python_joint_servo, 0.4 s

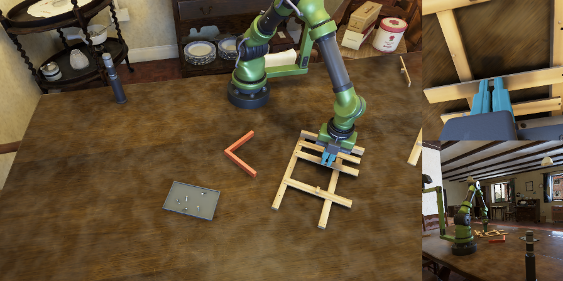R joints -16 32 8 106 -19 49 49, 386 158 795, 0 0 -100, -57 -82 0, 7. Camera 884 -242 1508, -66 6 -74, 14 99 -4
arm.servo_j([-0.282, 0.562, 0.133, 1.846, -0.326, 0.856, 0.848])
arm.gripper.move(0.007)

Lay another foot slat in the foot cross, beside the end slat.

arm.servo_j([-0.281, 0.579, 0.130, 1.847, -0.323, 0.835, 0.853])
arm.gripper.move(0.000)
